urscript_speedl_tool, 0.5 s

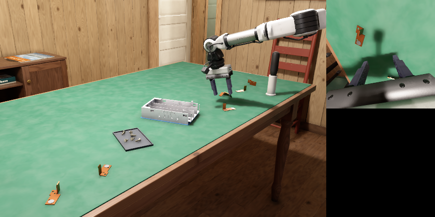R 271 410 1314, 25 97 -3, -81 23 55, 62. Base. Camera 1224, 0 35 94, 100 0 0

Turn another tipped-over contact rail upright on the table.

speedl(in_tool([-0.077, 0.030, 0.005, -0.24, -0.68, 0.49]), a=5)
rq_move(111)
set_base([0.000, 0.000, 0.000])
